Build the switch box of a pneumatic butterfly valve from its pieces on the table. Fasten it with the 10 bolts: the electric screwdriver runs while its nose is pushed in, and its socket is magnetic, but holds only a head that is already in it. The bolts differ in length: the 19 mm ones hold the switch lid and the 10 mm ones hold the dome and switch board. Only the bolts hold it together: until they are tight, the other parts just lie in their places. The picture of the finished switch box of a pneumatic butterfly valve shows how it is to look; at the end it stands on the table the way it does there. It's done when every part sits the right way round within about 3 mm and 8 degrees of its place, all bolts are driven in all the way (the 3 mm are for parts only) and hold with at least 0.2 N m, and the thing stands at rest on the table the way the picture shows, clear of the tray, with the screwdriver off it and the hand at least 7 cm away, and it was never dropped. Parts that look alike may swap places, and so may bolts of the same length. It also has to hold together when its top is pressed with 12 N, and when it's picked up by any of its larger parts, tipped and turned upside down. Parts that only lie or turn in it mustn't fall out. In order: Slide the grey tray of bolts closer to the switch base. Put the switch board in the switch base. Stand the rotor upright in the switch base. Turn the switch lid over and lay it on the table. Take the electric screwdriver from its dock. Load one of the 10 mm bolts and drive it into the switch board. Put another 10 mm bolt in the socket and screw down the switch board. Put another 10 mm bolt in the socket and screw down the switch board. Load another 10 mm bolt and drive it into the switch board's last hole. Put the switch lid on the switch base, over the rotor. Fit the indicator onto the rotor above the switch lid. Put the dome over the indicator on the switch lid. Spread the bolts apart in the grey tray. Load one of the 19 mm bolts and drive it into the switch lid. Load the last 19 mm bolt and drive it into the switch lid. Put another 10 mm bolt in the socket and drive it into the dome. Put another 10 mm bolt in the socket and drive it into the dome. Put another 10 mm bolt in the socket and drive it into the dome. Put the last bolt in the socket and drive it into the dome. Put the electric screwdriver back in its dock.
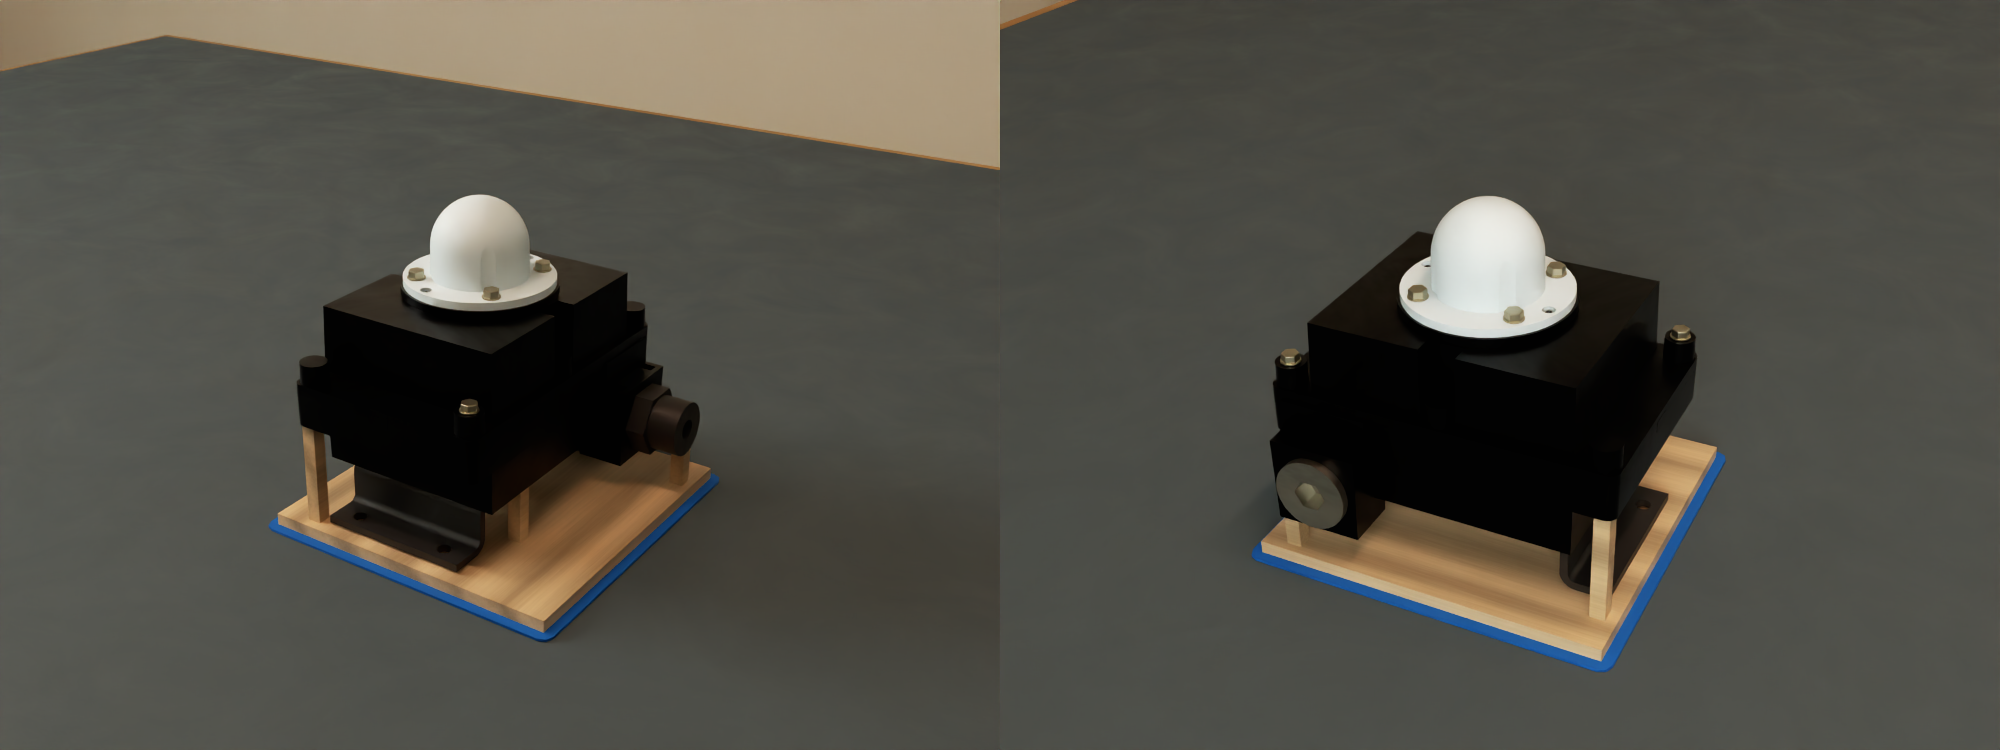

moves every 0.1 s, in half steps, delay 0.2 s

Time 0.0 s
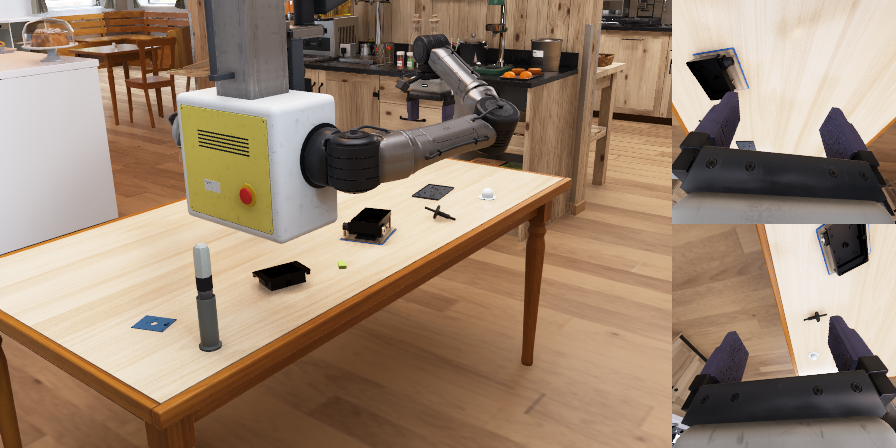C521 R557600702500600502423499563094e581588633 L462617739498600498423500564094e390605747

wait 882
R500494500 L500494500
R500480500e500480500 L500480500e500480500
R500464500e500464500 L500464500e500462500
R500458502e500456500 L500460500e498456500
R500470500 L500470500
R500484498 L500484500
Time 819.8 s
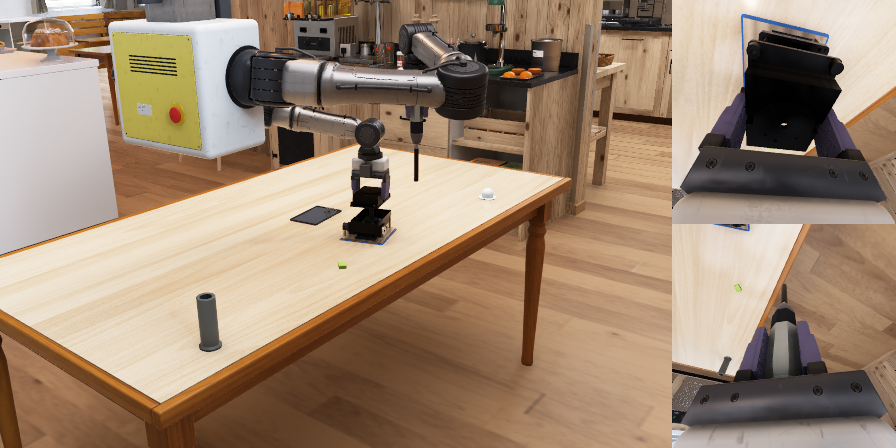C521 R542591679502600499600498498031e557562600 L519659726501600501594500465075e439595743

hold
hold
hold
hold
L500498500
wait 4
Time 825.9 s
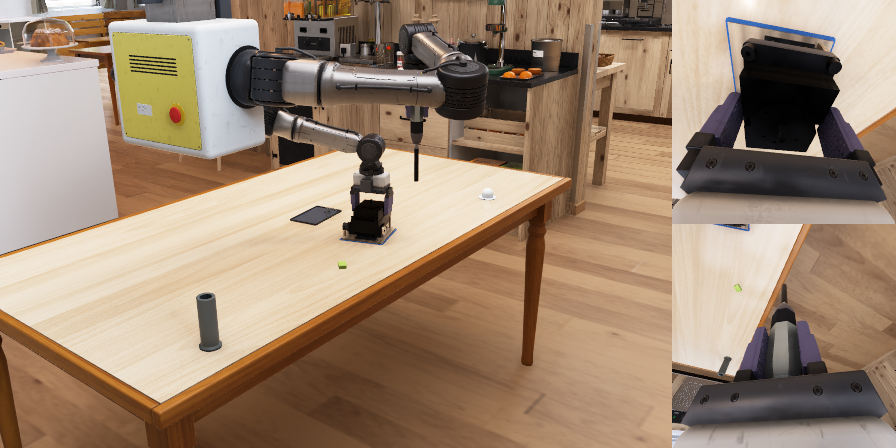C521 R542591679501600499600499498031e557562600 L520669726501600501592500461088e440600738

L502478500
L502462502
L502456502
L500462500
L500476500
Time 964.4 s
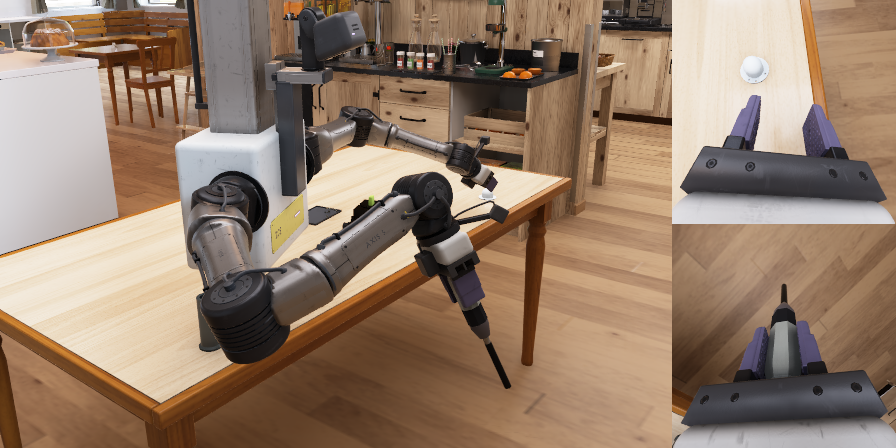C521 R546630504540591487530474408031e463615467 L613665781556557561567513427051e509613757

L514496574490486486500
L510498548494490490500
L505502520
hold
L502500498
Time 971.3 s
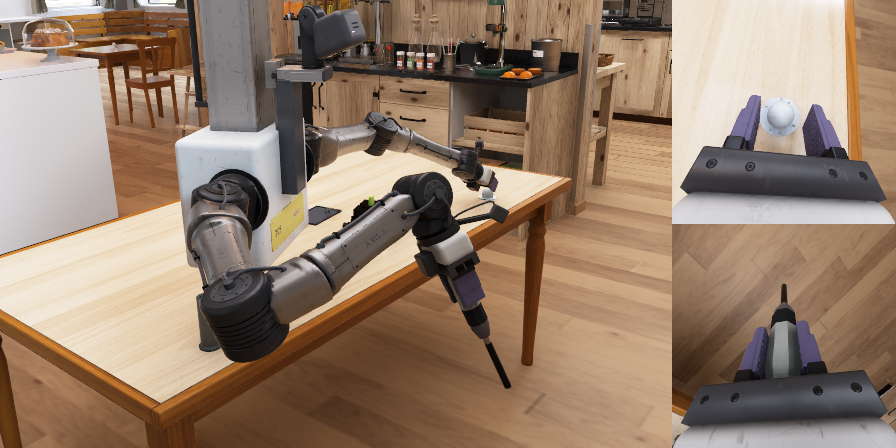C521 R546630504540591487530474408031e463615467 L619676804554555563577498436051e523617749

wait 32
L502502500
L504510502
L506518506
L510524510
L510522510
L508518508
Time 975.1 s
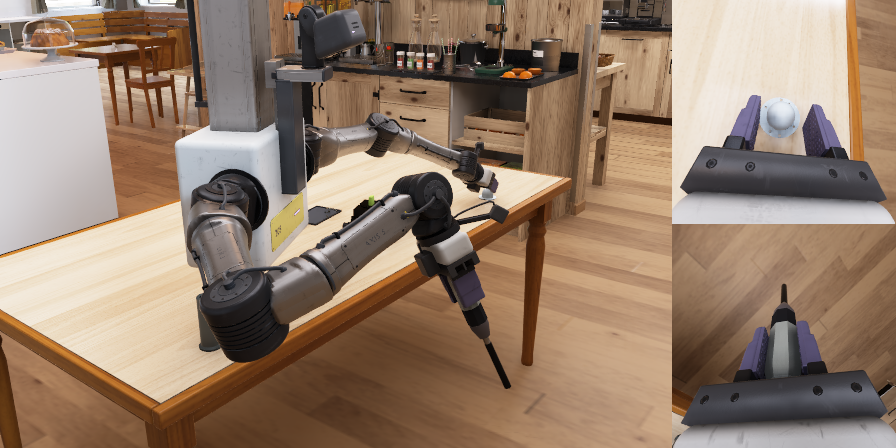C521 R546630504540591487530474408031e463615467 L620678805554555563577498436051e526619747

L504512506
L504508504
L502504504
hold
hold
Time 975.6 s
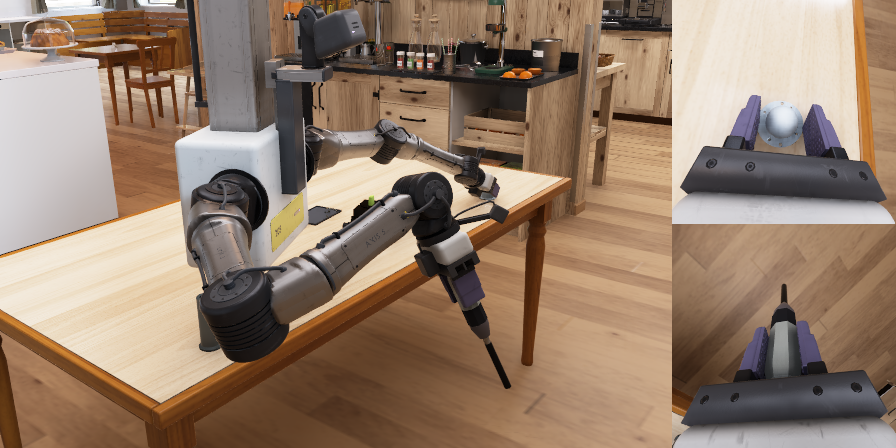C521 R546630504540591487530474408031e463615467 L621682807554555563577498436051e529622744

L500500498500500500460
L500500498500500500460
L500500500500500500460
hold
L500500500500500500460
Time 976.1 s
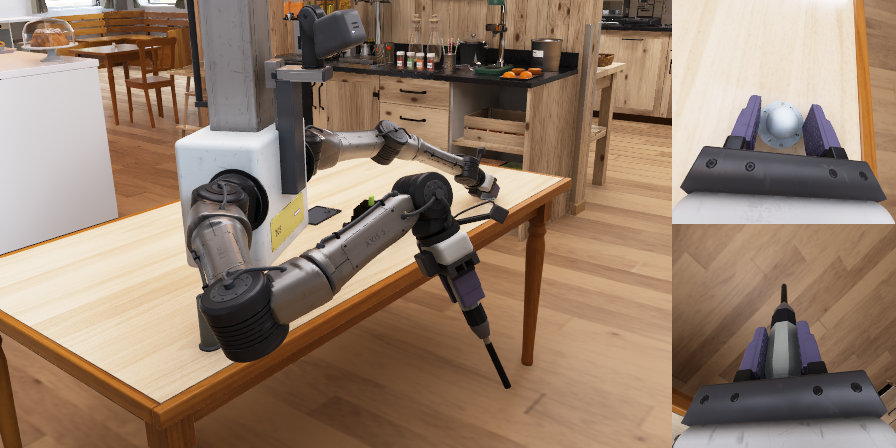C521 R546630504540591487530474408031e462615467 L621682807554555563577498436045e529622744

hold
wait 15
L502496500
L500494500
L496488496
L486484488
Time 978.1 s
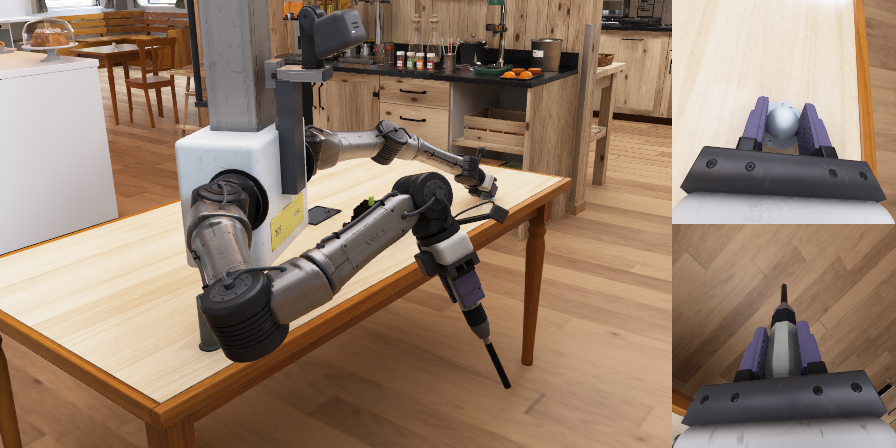C521 R546630504540591487530474408031e462615467 L621681807554555563577498436035e529622744

L469486471
L451492452
L438498436
L430500426
L428500424
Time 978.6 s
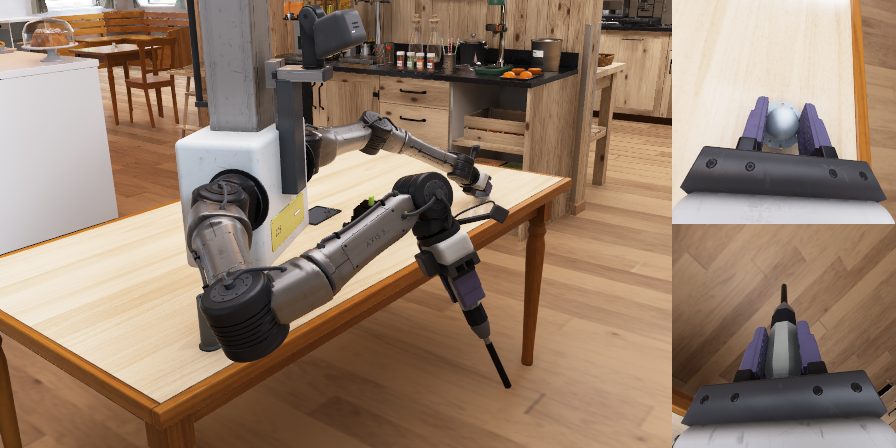C521 R546630504540591487530474408031e462615467 L614678800554555564577498436035e519617751

L428500426
L428500428
L428502426
L430502428e444498514
L434504434
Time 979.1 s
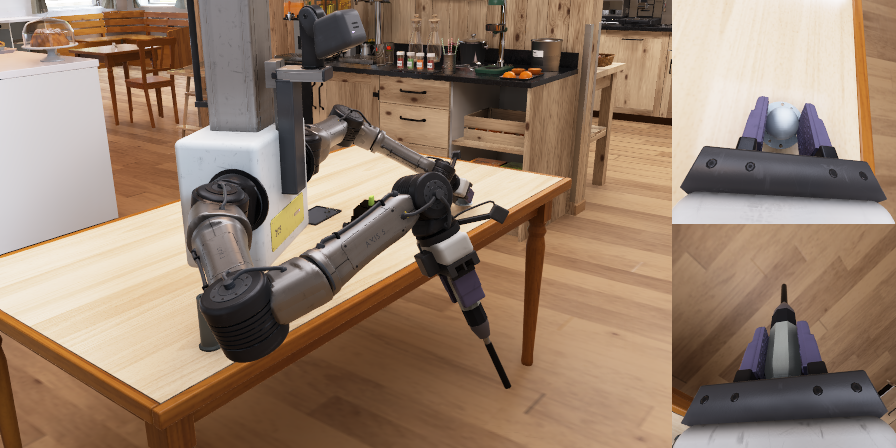C521 R546630504540591487530474408031e462615467 L595678781554555563577498436035e499613760

L446508448
L461510463
L481516479
L494516492
L500514500
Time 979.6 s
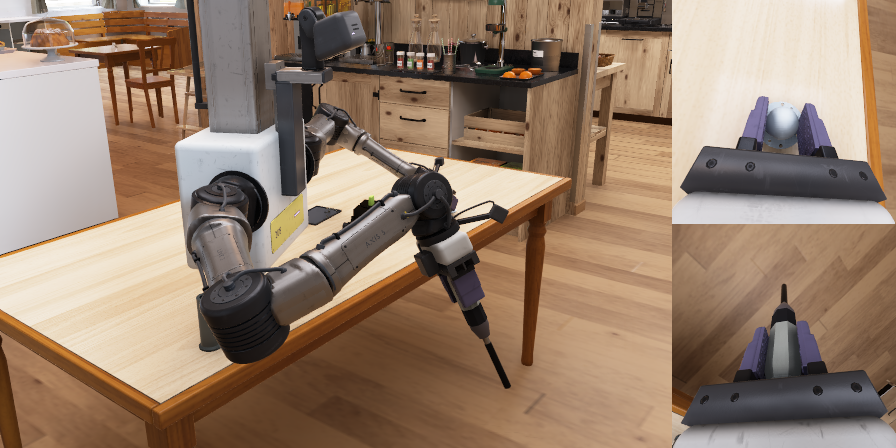C521 R546629504540591487530474408031e463615467 L581680768554555563577498436035e488612763

L500510502
hold
hold
hold
hold
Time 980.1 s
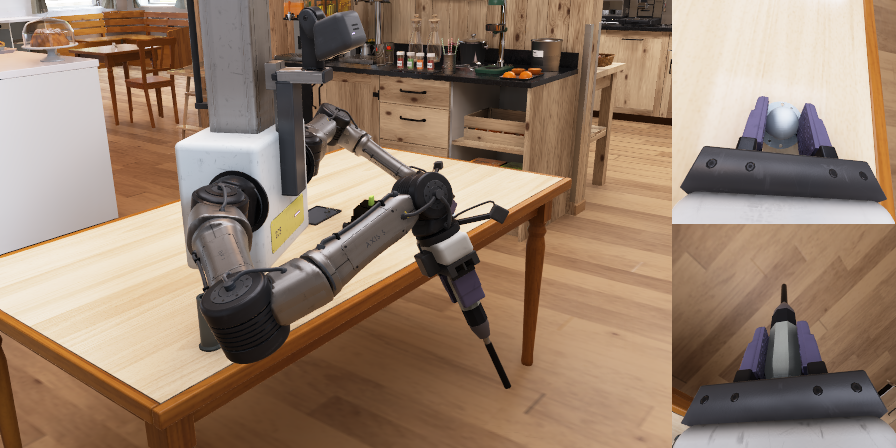C521 R546630504540591487530474408031e463615467 L581682768554555563577498436035e489612763

hold
hold
hold
L500500498500500500514
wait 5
L500498500
L498492496
L496482492
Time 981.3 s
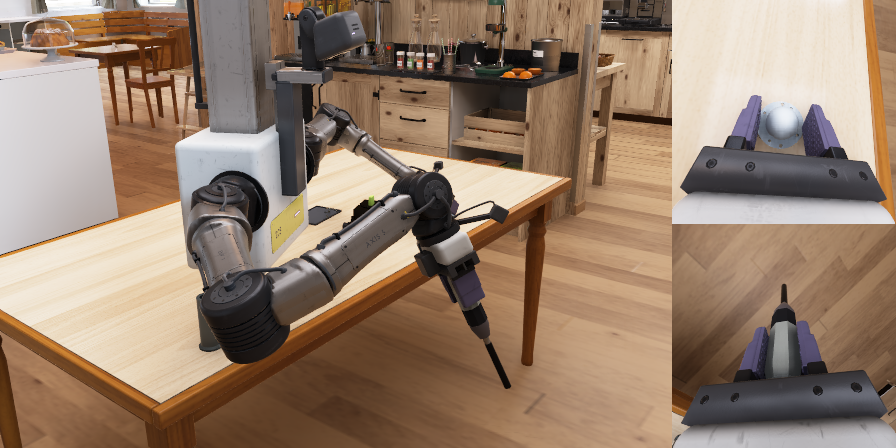C521 R546630504540591487530474408031e463615467 L581682768554555563577498436049e489612763

L490468488e476502503
Re500496500 L487452484
L487436482
L488430486e466498503
L492440490
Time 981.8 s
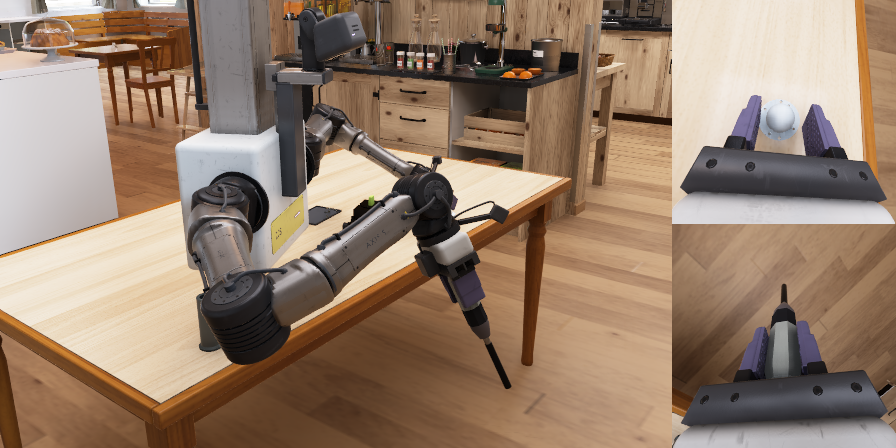C521 R546630504540591487530474408031e463615467 L579676765554555563577498436049e485612763

L496456494
L498478496
hold
L500500500
hold
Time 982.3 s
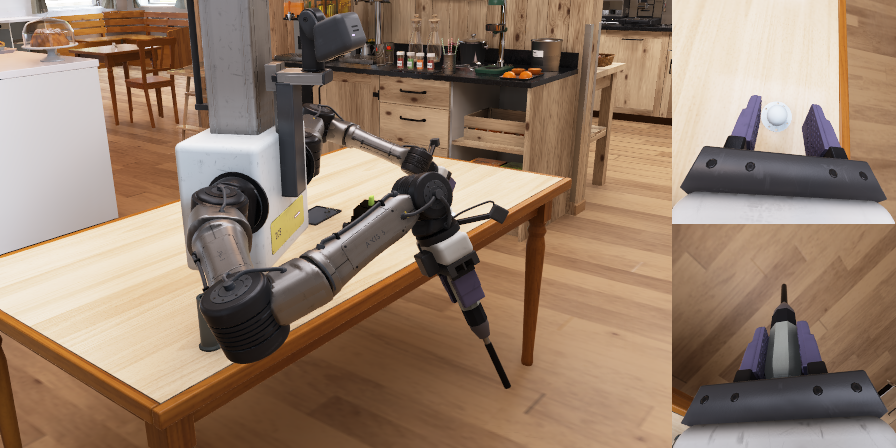C521 R546630504540591487530474408031e463615467 L577663763554555563577498436049e479611764

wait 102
L502502500496498502500
L504506500488496506500
L506514504474494513500
L506524508455488525500
L506530510441484532500
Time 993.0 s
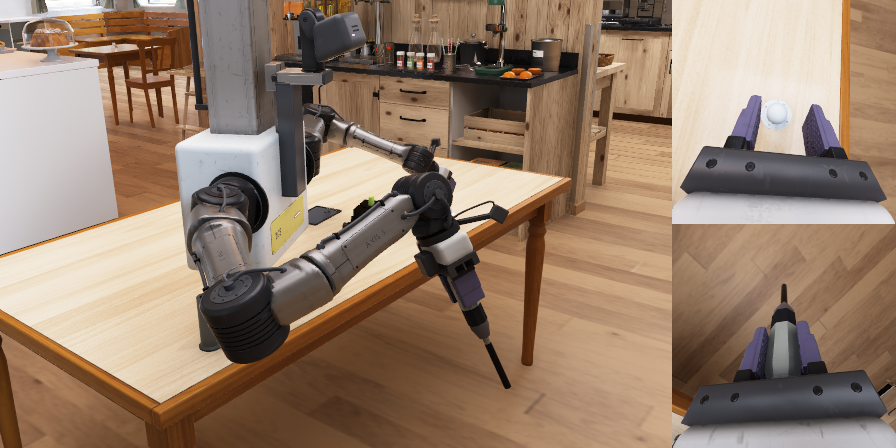C521 R546630504540591487530474408031e463615467 L578664763551560561578496438049e479611764

L510530508435480536500
L508532506435478540500
L506532504439478540500
L504528502447480536500
R500498500 L502520500461486527500
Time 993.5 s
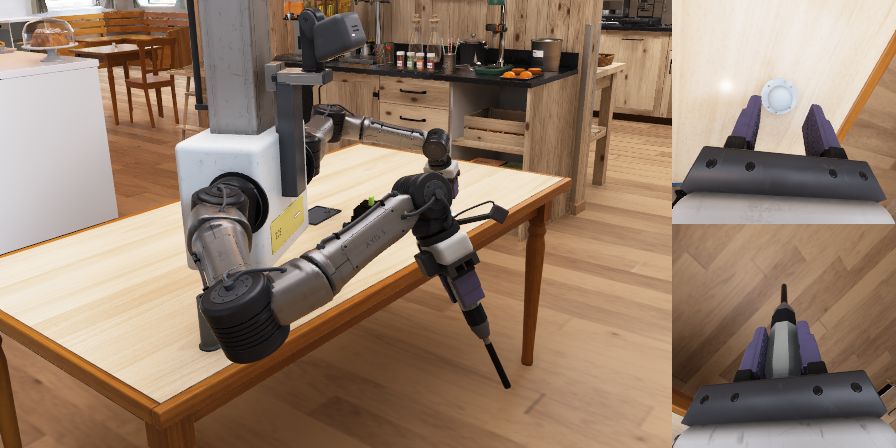C521 R546630504540591487530474408031e463615467 L579672766516596521590495456049e491611762

L502512498477492517500
L500506498490496508500
hold
hold
hold
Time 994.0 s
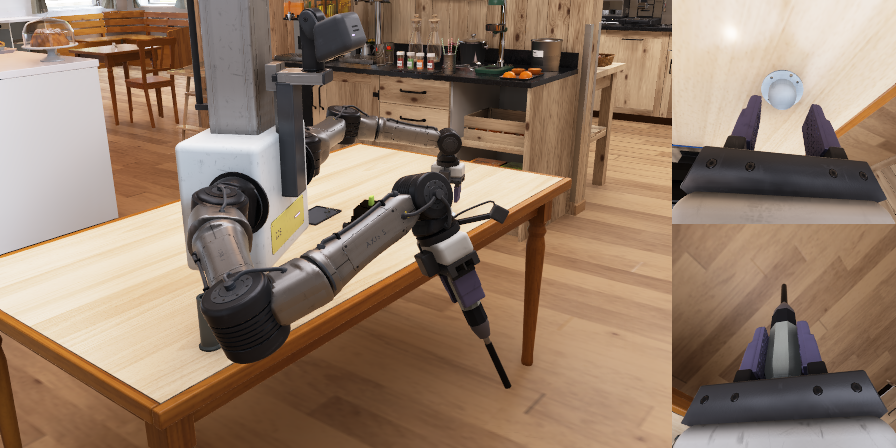C521 R546630504540591487530474408031e463615467 L580675766501600502593499464049e498612761

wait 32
L500504500
L500512502
L498522502
L498530502
L498534500
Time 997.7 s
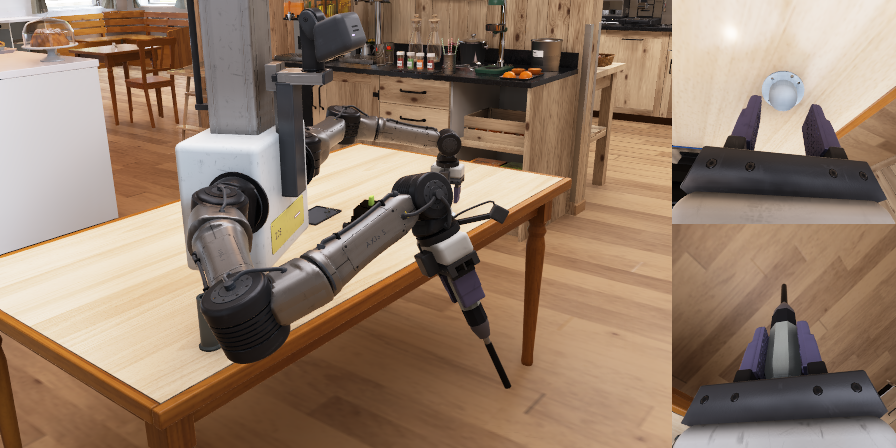C521 R546630504540591487530474408031e463615467 L580676766501600502593499464049e498612761

L500532500
L500526498
L500520498
L500514500
L502508500
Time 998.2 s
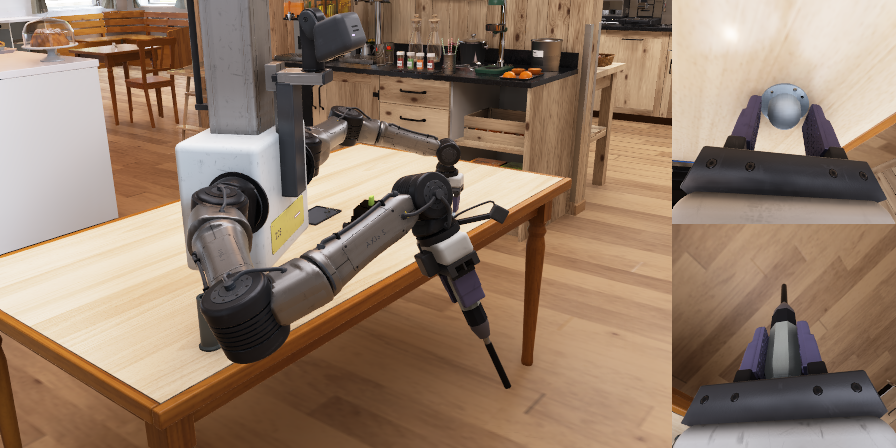C521 R546630504540591487530474408031e463615467 L579684766501600502593500464049e500613760

L502504500500500502500
hold
hold
hold
L500500500500500500460
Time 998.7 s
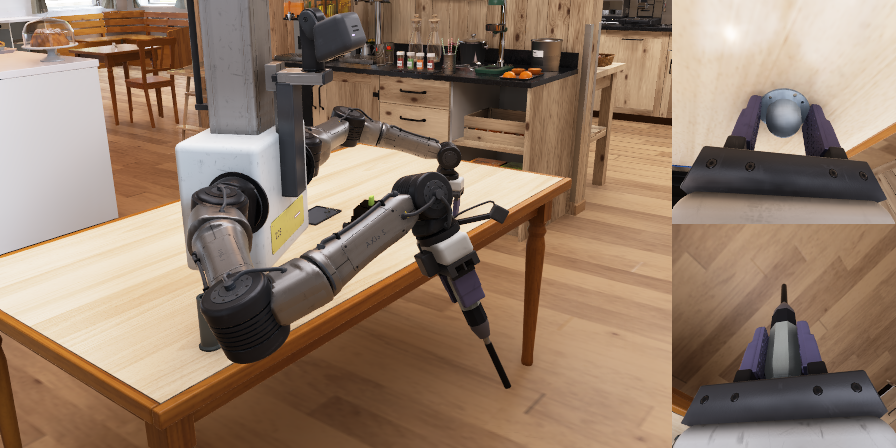C521 R546630504540591487530474408031e463615467 L580686766501600502593500464049e501613760

L500500500500500500460
L500500500500500500460
hold
L500500498500500500460
L500500498500500500490
L500500500500500500490
L500500500500500500490
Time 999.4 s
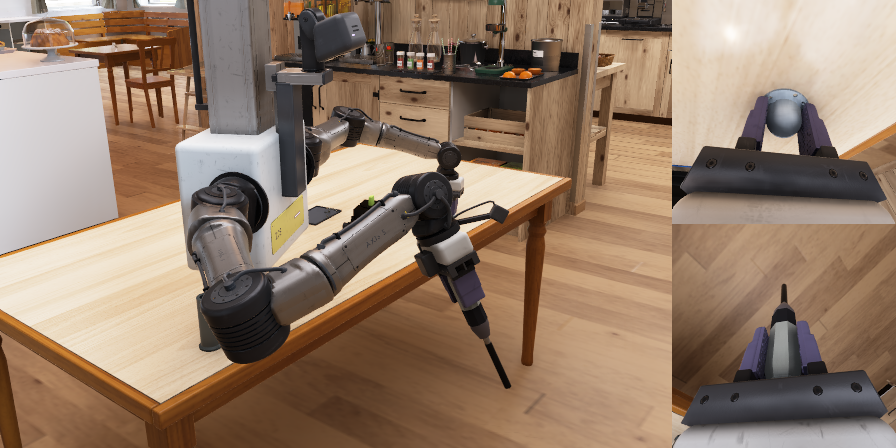C521 R546630504540591487530474408031e463615467 L580686766501600502593500464036e501613760

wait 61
R500496500 L500498500
R500490500 L500492500
R500480500e500482500 L502482500e498484500
R500468500e498468500 L502470500e500468500
R500458498e498456500 L502460500e500456500
R500452498e498450500 L500454498e500450500
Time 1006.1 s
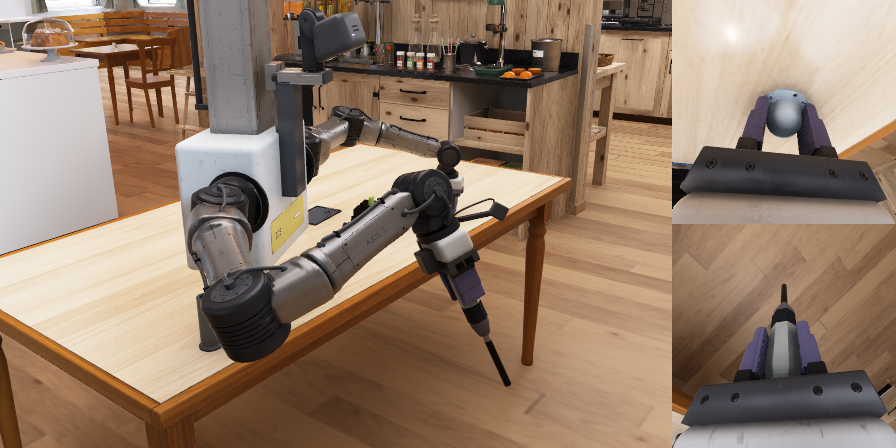C521 R546627504540591487530474408031e463612467 L579683766501600502593500464036e501610760

R500442500e500442500 L500444498e500442500
R500434500e500434500 L500436500e500434500
R502428500e500430500 L502430500e500428500
R502424500e500424500 L502424500e500424500
R500420500e500422500 L500418500e500418500
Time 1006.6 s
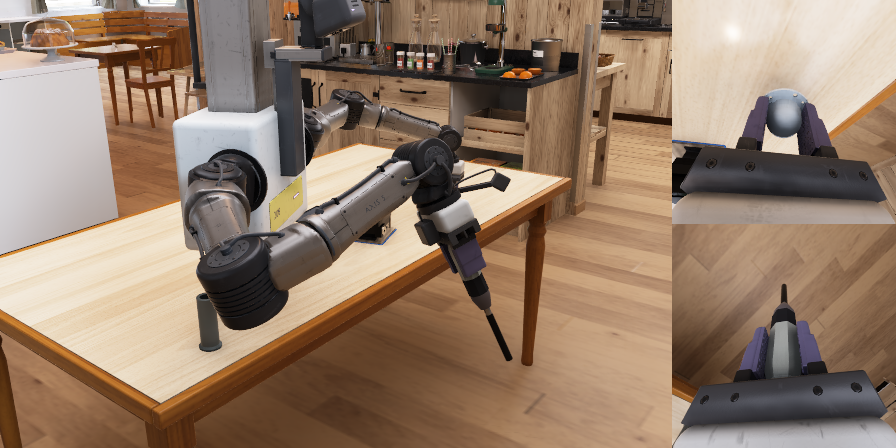C521 R546615504540591487530474408031e463601467 L580671766501600502593500464036e501599760

R500420500e498422500 L502416498e500416500
R500422500e498422500 L502420498e500420500
R500424500e500424500 L502426498e500426502
R500426500e500428500 L500430500e500428502
R500432500e500434498 L500436500e500434504
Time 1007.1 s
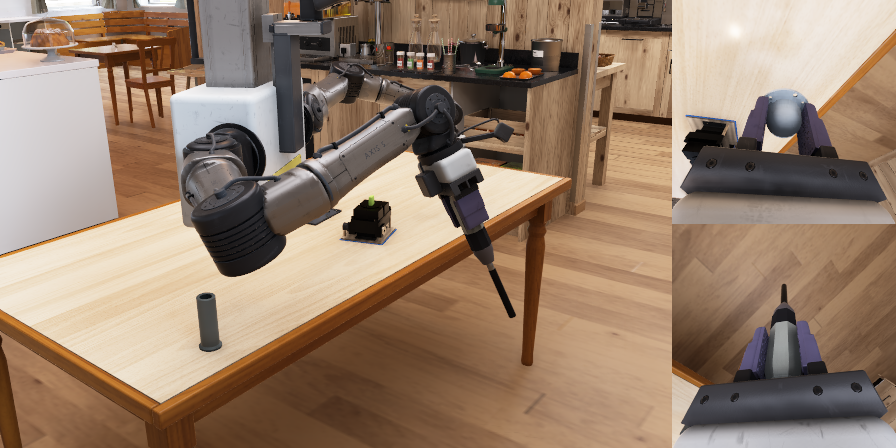C521 R546595504540591487530474408031e463581467 L580651766501600502593500464036e501579760

R500440500e500442498 L500442500e500440504
R500450498e500450498 L500450500e500448504
R500460498e500460498 L500460500
R500470500 L500472500
R500480500e500480498 L500482500
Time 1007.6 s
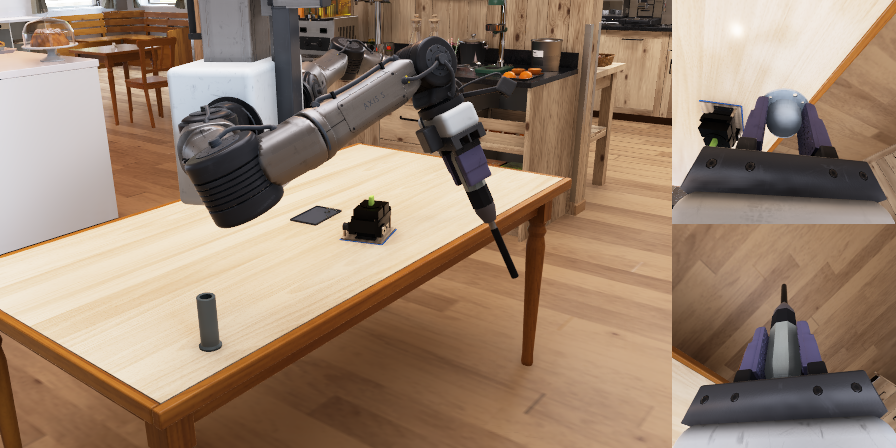C521 R546579504540591487530474408031e463565467 L580635766501600502593500464036e501563759

Le498494504
R500492500e500492498
hold
hold
hold
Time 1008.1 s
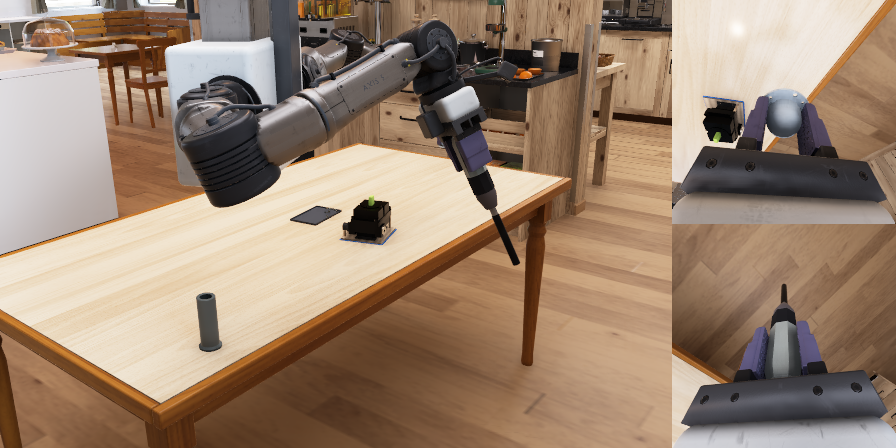C521 R546575504540591487530474408031e463561467 L580631766501600502593500464036e501558760

hold
hold
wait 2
L500500488500502500500
L499500472500504500500
L496502444500508500500
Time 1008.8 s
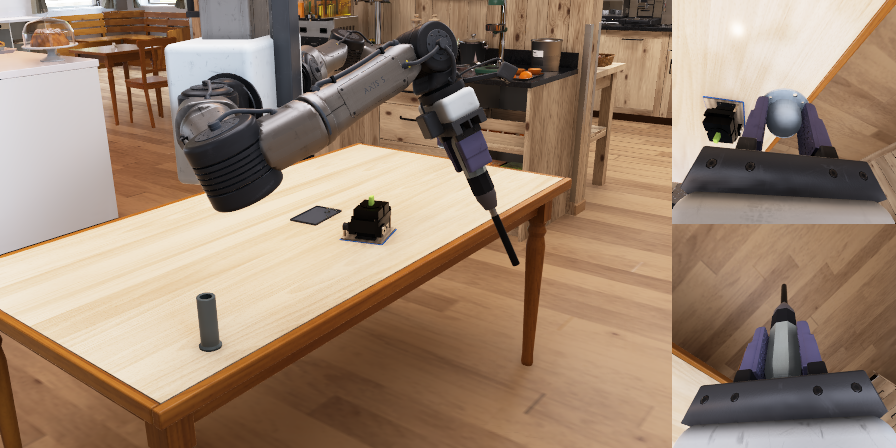C521 R546575504540591487530474408031e463561467 L580631766501600502593500464036e501558760

L493504420500512500500
L491506400500516500500
L491506392498518500500
L490506388498518500500
L490506388500516500500
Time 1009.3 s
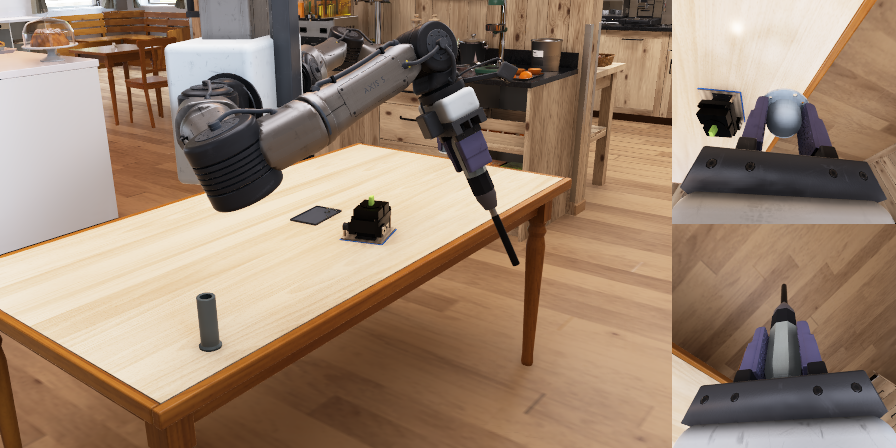C521 R546575504540591487530474408031e463561467 L578632747501600503589500455036e501557760

L492506388500516500500
L494506388498518500500
L494504388498518500500
L494506388500518500500
L493506390500516500500
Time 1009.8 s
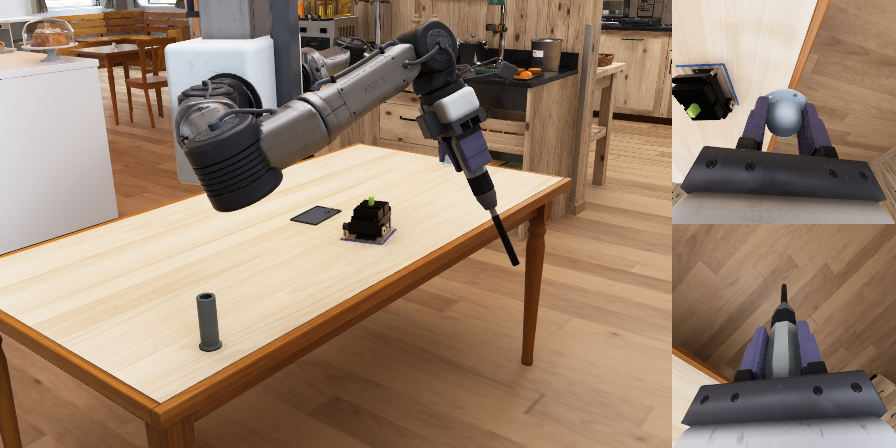C521 R546575504540591487530474408031e463561467 L575633721502600502582500443036e504565759

L493506390500516500500
L491506390500516500500
L491506390500518502500
L493506390498518502500
L495506390498518500500
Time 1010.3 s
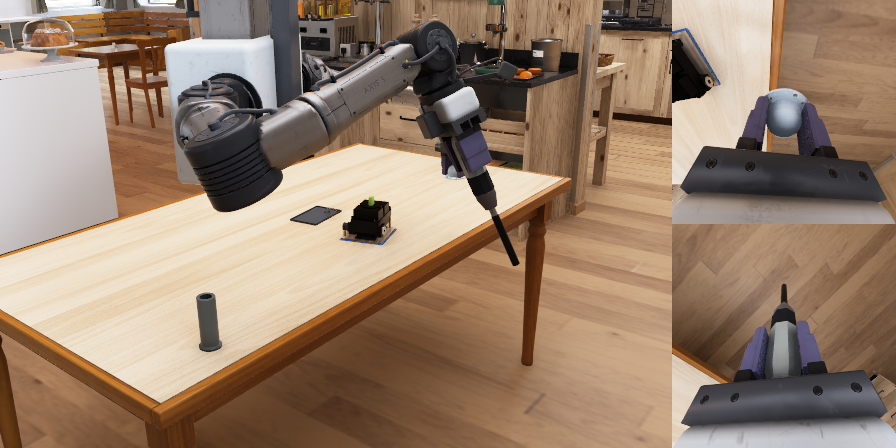C521 R546575504540591487530474408031e463561467 L573635693502600502573500431036e513585752

L493506390500518500500
L491506390500518500500
L492508388500516500500e558542424
L492508388500516500500e560524424
L491506390500518500500e564506426
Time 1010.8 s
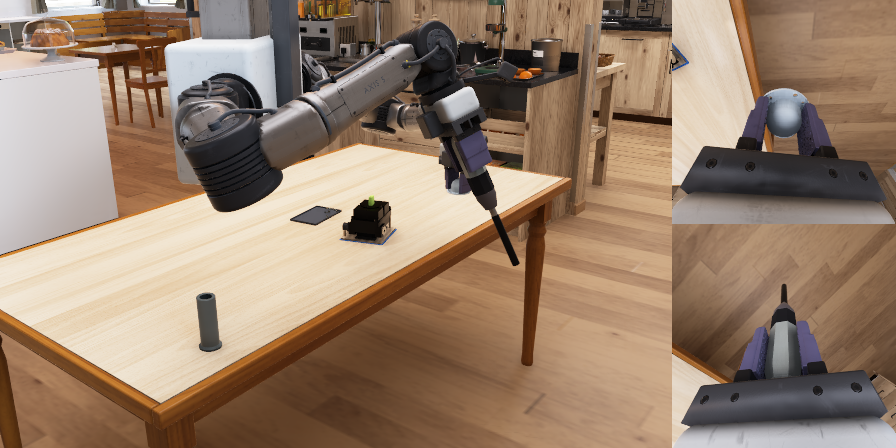C521 R546575504540591487530474408031e463561467 L570637662502600501560500420036e530605731

L491504392498518500500e562498424
L491504390498518500500e561494420
L492504388498516500500
L491506390500516500500e549496407
L489506390500516500500e545494405
